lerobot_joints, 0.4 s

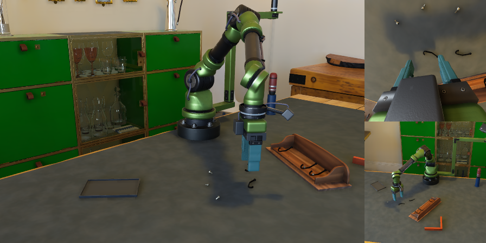R joints 2 42 -39 90 10 70 61, 414 -225 78, 0 0 -100, -77 63 0, 61. Camera 920 -933 443, -71 65 -29, 68 74 0
{"j1.pos": 1.5, "j2.pos": 41.6, "j3.pos": -39.3, "j4.pos": 90.0, "j5.pos": 10.2, "j6.pos": 69.6, "j7.pos": 60.9, "grip.pos": 65}

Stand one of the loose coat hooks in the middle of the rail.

{"j1.pos": -3.9, "j2.pos": 46.3, "j3.pos": -43.2, "j4.pos": 92.6, "j5.pos": 18.6, "j6.pos": 65.9, "j7.pos": 86.1, "grip.pos": 70}
